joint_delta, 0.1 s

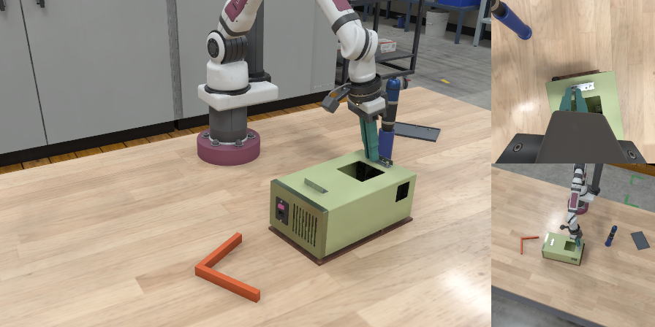R joints -9 31 101 5 54 -99, 406 126 131, 1 25 -97, 99 -16 -3, 6. Camera 1120 -579 583, -78 44 -44, 49 87 0

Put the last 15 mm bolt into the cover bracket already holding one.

R500501500501498500515
